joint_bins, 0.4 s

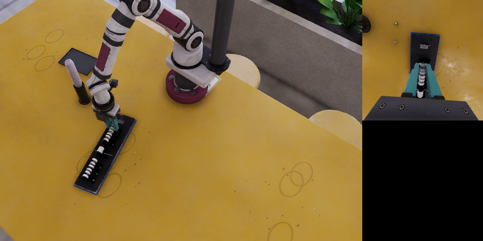R joints 13 31 119 -9 35 -39, 339 -75 822, -1 1 -100, -29 96 1, 18. Camera 673 495 1875, -41 -32 -85, -62 79 0

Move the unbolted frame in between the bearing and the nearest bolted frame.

126 128 129 128 127 130 1
